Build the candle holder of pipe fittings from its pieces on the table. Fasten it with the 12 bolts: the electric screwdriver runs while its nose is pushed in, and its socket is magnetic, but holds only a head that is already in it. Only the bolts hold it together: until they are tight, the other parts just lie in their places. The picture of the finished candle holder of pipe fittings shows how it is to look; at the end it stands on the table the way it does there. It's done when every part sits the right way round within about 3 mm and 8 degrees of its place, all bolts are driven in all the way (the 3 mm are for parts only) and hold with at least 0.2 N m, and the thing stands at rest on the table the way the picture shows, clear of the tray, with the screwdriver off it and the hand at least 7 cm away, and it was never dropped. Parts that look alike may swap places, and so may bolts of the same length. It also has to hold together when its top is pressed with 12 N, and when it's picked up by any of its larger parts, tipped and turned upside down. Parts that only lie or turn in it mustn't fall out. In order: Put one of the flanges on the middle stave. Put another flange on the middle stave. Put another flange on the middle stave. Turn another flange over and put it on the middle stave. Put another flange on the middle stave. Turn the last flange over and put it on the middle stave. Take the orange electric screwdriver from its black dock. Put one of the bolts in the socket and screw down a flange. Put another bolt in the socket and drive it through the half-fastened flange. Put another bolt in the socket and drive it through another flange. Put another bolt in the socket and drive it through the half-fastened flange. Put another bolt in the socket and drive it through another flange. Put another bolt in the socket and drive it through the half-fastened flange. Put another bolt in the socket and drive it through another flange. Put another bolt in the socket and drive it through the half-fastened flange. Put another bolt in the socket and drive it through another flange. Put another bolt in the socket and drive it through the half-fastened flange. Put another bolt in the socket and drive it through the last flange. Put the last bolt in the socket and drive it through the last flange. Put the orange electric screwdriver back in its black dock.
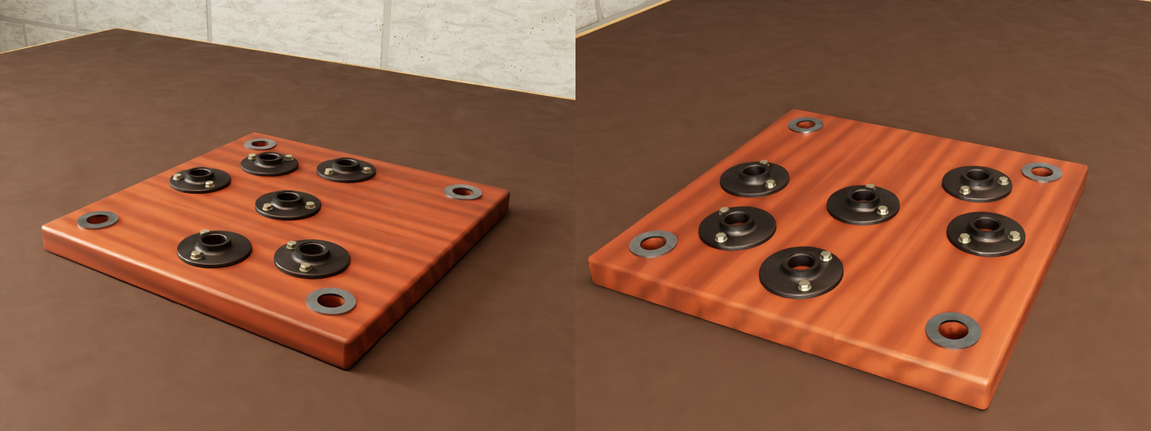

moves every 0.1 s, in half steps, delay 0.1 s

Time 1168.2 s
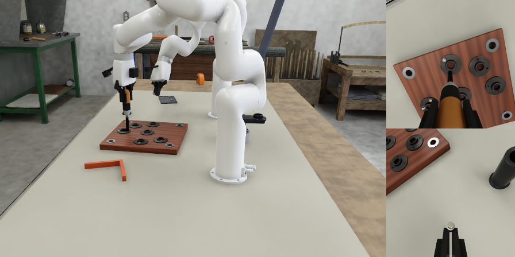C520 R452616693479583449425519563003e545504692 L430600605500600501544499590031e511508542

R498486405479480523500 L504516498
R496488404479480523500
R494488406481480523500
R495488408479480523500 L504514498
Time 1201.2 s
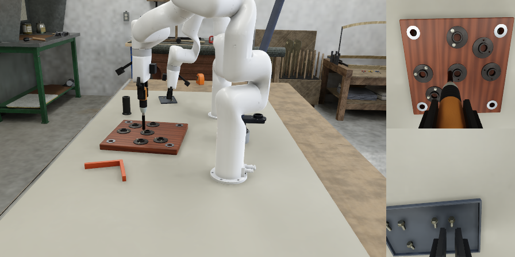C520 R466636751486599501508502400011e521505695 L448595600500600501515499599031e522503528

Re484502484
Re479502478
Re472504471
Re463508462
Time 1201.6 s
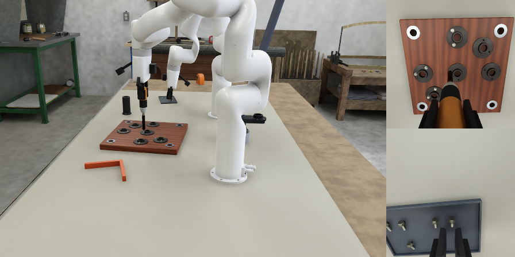C520 R466636751485599501508502400011e518505692 L448595600500600501515499599031e522504528

Re454514451
Re446520442
Re441528435
Re439538431
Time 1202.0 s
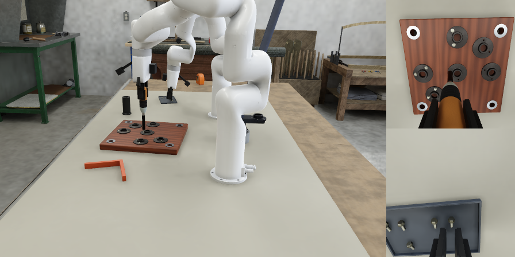C520 R466636751485599501508502400011e509508682 L448595600500600501515499599031e522504528

Re458530451
hold
hold
hold
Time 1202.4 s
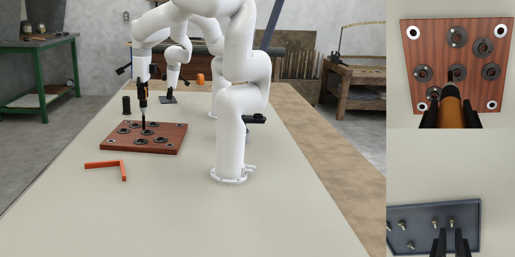C520 R466636751486599501508503400011e500513672 L448595600500600501515499599031e522504528

hold
hold
R500500500
hold
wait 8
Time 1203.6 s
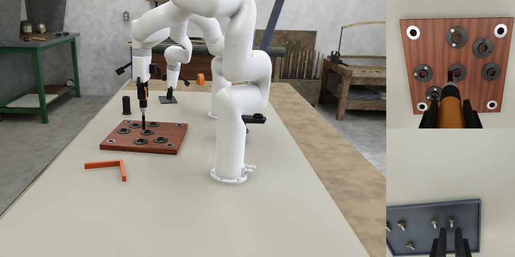C520 R466637751486599501508502400011e500513672 L448595600500600501515499599031e522504528

hold
hold
hold
hold
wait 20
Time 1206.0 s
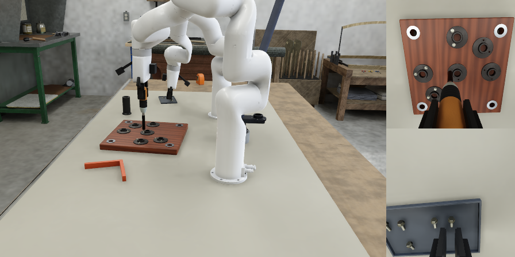C520 R466637751486599501508502400011e500513672 L448595600500600501515499599031e522504528

hold
hold
hold
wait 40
R500506498498498500500 L502502500
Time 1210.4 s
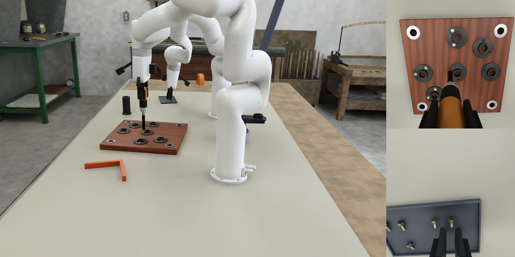C520 R466637751486599501508502400011e500513672 L448595600500600501515499599031e522504528

R498514498496496500500 L504506501
R498514498496496500500 L504506501
R498510498500498498497 L500504502
R500506500
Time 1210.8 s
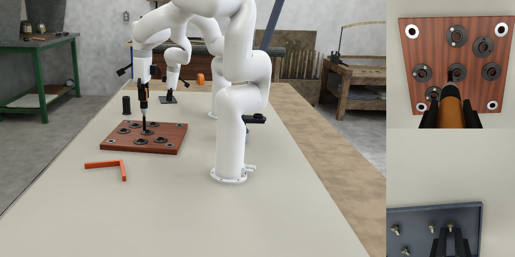C520 R466639751486599499510500401011e499514674 L449596600499600501515499599031e522504528

L500502500
R502502502 L500502500
R500504498 L502506500
hold
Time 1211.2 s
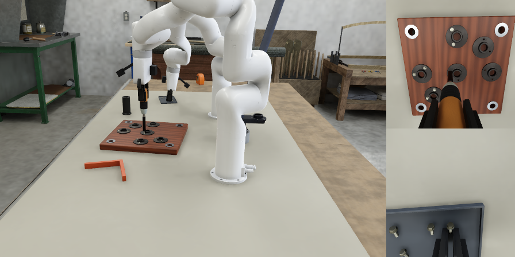C520 R466640751487599499510501401006e498514674 L449597600500600501515499599031e522504529

R498504498
R498504498498500502495
hold
hold
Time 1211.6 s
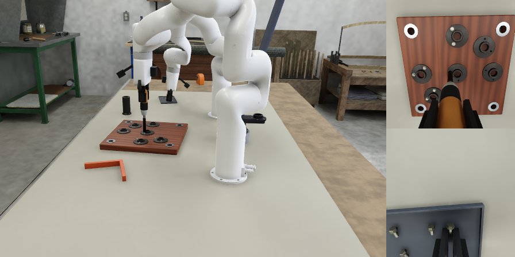C520 R466640751486599499510500400006e498514674 L449598600499600501515499599031e522504529

hold
R500498498
hold
R500504502
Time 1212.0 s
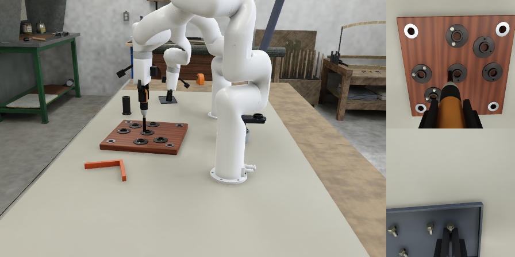C520 R465639751486599499510500401003e498514675 L449597600499600501515499599031e522504529

hold
R498504500
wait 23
R500498498 L500502500
R500486500 L500508500
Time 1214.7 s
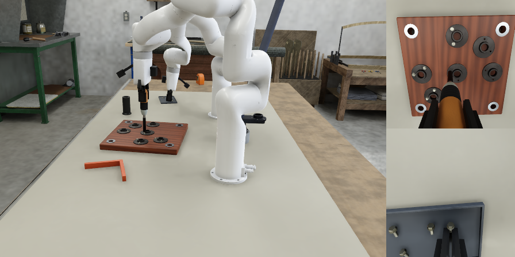C520 R465640751486599499510500400003e498514675 L449597600499600501515499599031e522504529

R500468496500500498500e519494477 L500512500
R497446488497504494500 L502510500
R494444470493510489500 L504514498
R492452451488516483500 L504518498
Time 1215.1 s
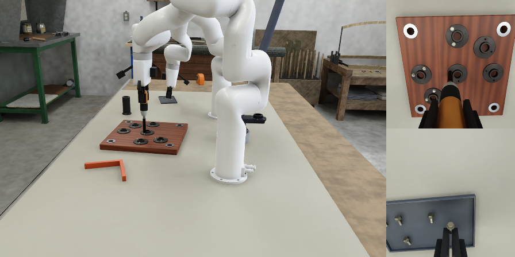C520 R465633750487599498509499400003e502513670 L449599600500600501515499599031e521504529

R490466433485520478500 L504516498
R491478431483522476500 L504514498
R491486431481522476500e490520469 L504514498
R491488427481524474500
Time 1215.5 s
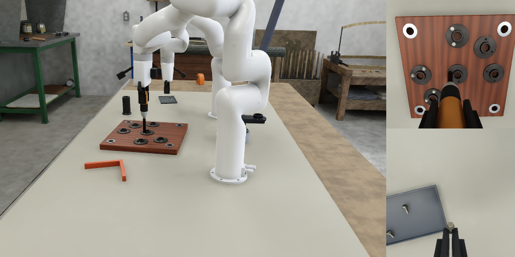C520 R463625737500599490494490401003e504516657 L449599600499600501515499599031e521504529

R491490425483524474500 L504516498
R493490428483524476500
R493488428483522476500
R491486431483522476500
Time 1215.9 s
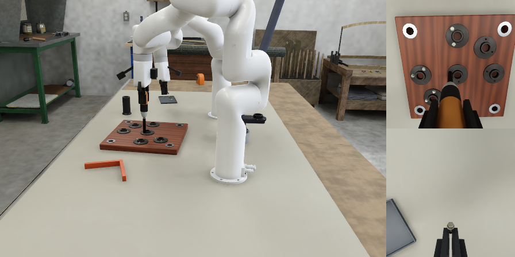C520 R461622721515596476473480406003e503519653 L449600600499600501515499599031e521504529

R489486427481524476500 L504516498
R491488429481524476500e487504506
R491486429483522476500
R489484429483522476500
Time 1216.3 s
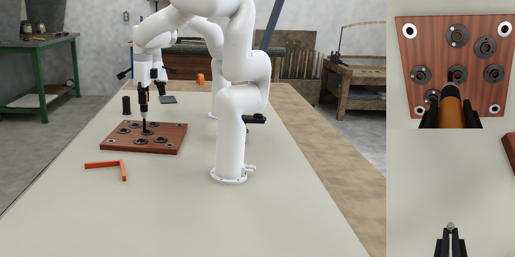C520 R459620706525589461453475415003e501520653 L449600600499600501515499599031e521504529

R487482427483524476500
R487484427483524476500e487504508 L504516498
R489486427481522476500
R489490429481524476500
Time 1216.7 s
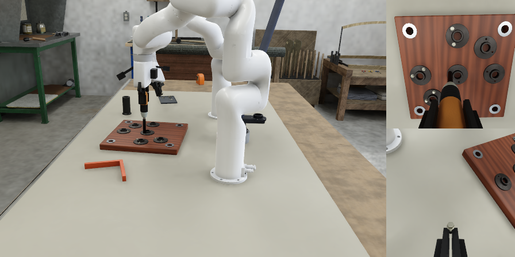C520 R456616690532578446436476427003e500520654 L449600600499600501515499599031e521504529

R489490429483524476500e490506501
R489488429483522478500
R487486429483524478500 L504516498
R483484430483524476500
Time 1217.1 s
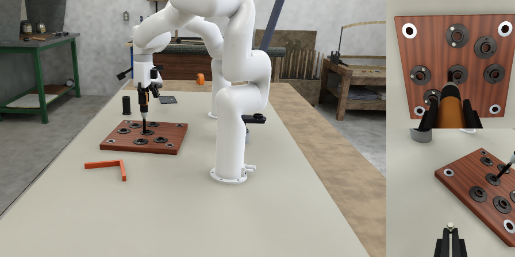C520 R454613674534564431421481442003e498521654 L449600600499600501515499599031e521504529

R485486427483524476500e496504497
R485484427483524478500 L504516498
R489486431483524478500
R490486435483522480500e507498495
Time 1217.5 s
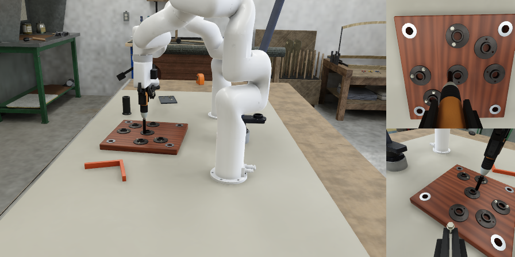C520 R450610658531549419409490460003e498521654 L449600600499600501515499599031e521504529

R491488445488518481500 L504516498
R493488461490514487500
R495488476493510493500 L504516498
R499488488
